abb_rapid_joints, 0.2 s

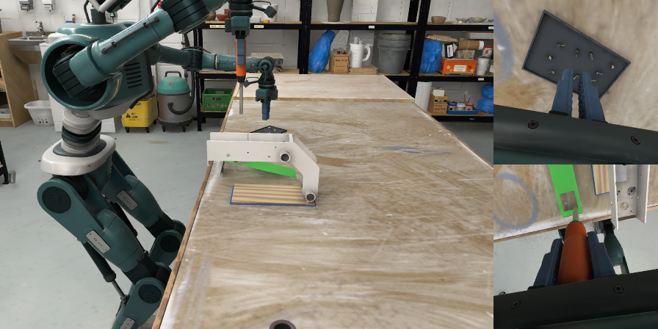R joints 119 10 -90 80 -62 100 72, 427 10 368, 0 0 -100, 0 -100 0, 29. L joints 61 59 -62 74 -105 89 168, 506 446 71, 0 0 -100, 40 92 0, 9. Torso joints 352. Base. Camera 487 -1218 560, -3 92 -39, 100 4 0
T_ROB_R: MoveAbsJ [118.9,10.1,-90.2,79.8,-62.4,99.8,72.3], vmax, fine, tool0;
T_ROB_R: g_MoveTo 29.1;
T_ROB_L: MoveAbsJ [61.0,58.9,-61.6,73.6,-104.7,88.7,167.7], vmax, fine, tool0;
T_ROB_L: g_MoveTo 8.8;
Set_torso [352.5];
Set_base [0.0,0.0,0.0];

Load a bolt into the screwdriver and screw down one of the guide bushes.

T_ROB_R: g_MoveTo 0.3;
T_ROB_L: MoveAbsJ [57.1,58.2,-59.0,72.9,-106.5,87.1,172.5], vmax, fine, tool0;
T_ROB_L: g_MoveTo 9.4;
Set_base [0.0,-0.1,0.0];
